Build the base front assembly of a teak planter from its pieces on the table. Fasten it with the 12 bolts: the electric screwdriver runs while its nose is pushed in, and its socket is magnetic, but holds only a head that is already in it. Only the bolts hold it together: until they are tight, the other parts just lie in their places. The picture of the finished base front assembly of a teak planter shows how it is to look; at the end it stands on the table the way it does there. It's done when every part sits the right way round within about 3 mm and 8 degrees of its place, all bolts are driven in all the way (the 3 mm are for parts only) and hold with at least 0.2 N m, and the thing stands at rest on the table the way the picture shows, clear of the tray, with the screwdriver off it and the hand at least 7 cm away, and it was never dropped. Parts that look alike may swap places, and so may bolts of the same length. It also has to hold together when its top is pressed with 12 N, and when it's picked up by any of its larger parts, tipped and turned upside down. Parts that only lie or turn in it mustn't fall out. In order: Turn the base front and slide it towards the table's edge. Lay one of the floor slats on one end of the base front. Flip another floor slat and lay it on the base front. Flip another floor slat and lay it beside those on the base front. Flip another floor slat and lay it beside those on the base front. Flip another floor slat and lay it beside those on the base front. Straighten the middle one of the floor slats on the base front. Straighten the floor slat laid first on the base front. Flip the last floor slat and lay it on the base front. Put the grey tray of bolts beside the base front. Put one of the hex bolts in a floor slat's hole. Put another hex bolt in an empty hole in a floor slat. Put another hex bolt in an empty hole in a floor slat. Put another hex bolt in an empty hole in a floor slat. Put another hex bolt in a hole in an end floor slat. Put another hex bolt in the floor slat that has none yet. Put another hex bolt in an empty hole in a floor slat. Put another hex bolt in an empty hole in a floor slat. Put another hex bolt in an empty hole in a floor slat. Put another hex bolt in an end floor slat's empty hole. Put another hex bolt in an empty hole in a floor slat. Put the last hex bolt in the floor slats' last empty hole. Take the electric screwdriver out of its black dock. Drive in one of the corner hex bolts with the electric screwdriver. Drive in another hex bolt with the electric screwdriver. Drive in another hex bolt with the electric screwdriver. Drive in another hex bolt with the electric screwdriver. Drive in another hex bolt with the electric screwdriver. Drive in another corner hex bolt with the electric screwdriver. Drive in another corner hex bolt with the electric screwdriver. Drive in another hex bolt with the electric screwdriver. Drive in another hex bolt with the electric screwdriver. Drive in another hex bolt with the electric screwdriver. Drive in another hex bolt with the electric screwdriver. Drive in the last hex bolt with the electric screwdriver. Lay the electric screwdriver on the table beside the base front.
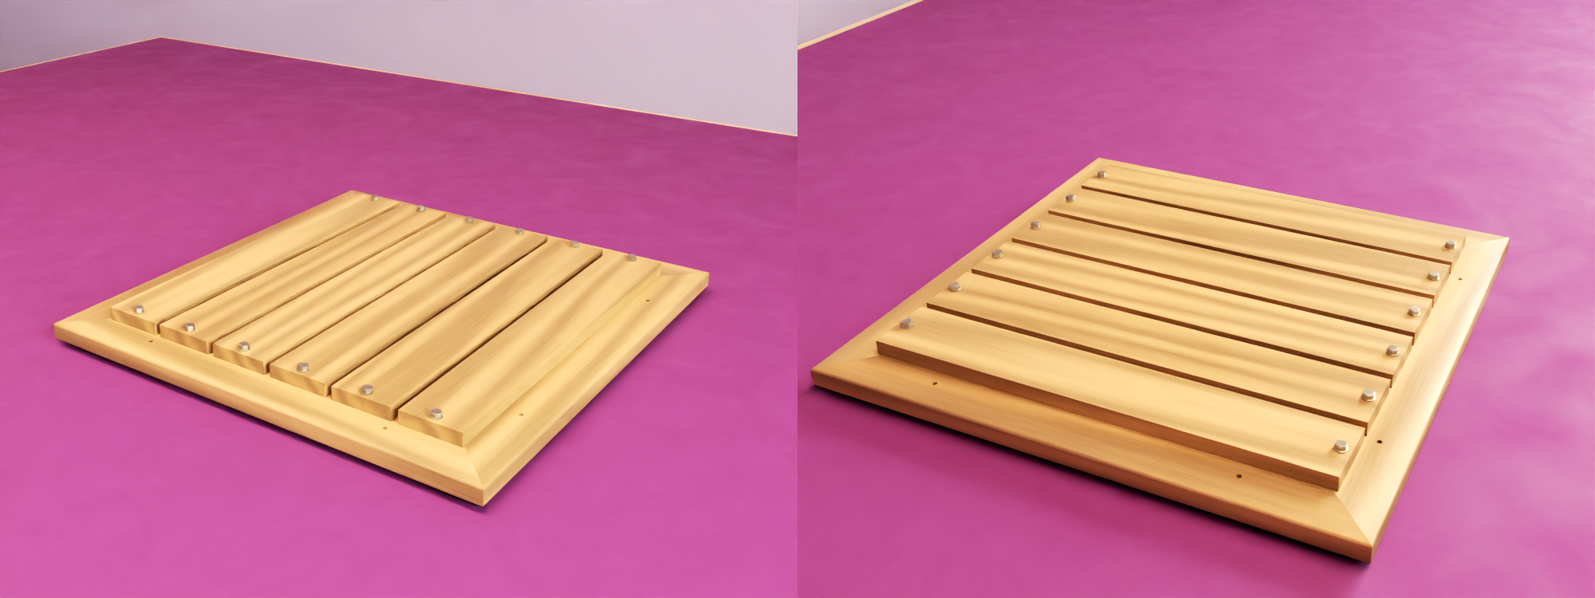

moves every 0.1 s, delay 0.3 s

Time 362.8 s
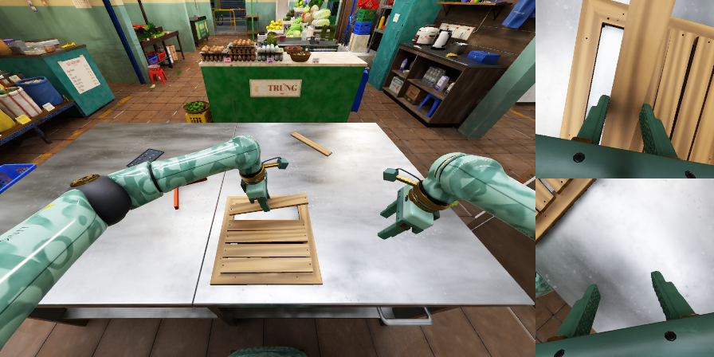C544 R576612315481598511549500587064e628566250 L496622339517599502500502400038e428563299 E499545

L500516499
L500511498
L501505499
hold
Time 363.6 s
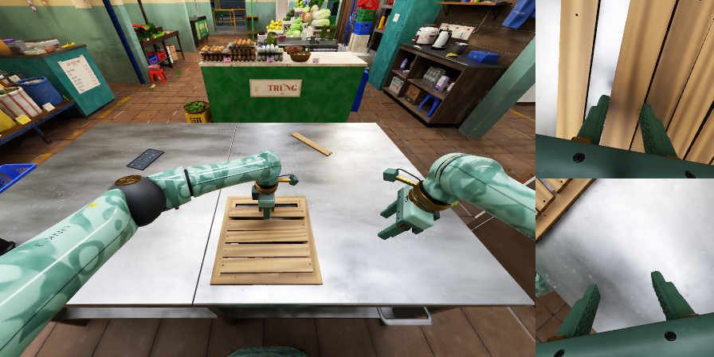C544 R576612315481597511549500587064e628566250 L496634340502600502500502400038e436567298 E499545

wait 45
L499500499499500500500
L499501499497500500500
L499503499496500499500
L500504499496500499500
L500504499497500499500
L501503499498500500500
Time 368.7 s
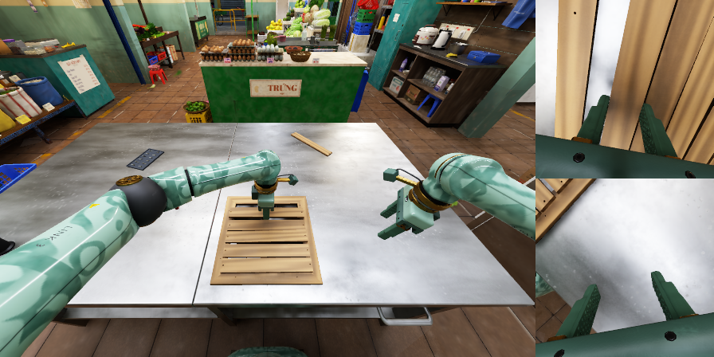C544 R576612315481597511549500587064e628566250 L495635340502600498500498400038e436567298 E499545

L501502500499500500500
hold
hold
hold
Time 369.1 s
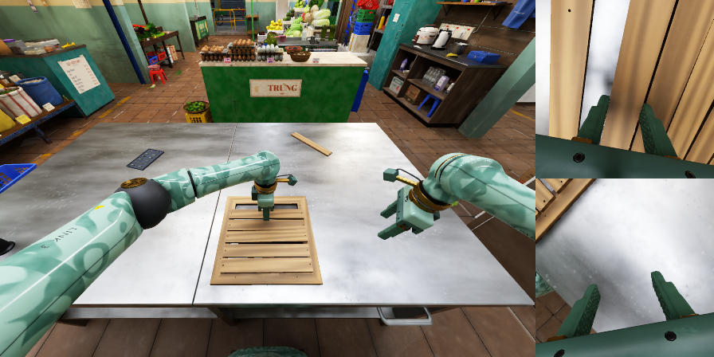C544 R576612315481597511549500587064e628566250 L496636339502600495500495400038e438568298 E499545

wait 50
L500500500500500500514
L500500500500500500509
hold
hold
hold
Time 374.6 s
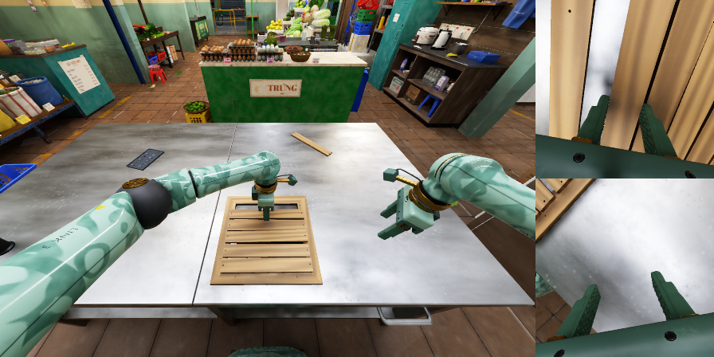C544 R576612315481597511549500587064e628566250 L496637340503600495500495400050e439568298 E499545

L500495499
L499489499
L497481500
L495475498500499500525
L487476495500497499500
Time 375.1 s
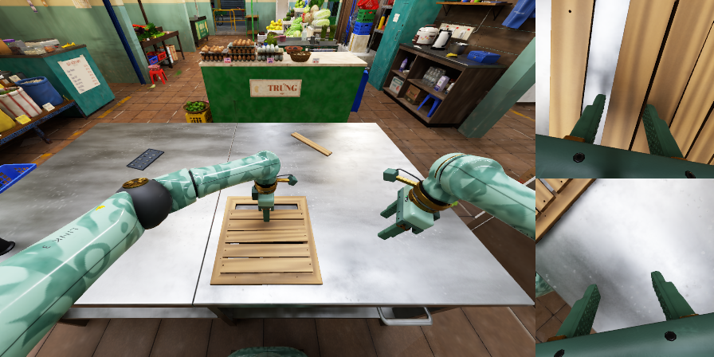C544 R576612315481597511549500587064e628566250 L496635339503600495500495400047e438567298 E499545

L475482491501495499500
L464487487502493498500
L456489483502492498500
L453490482501491497500
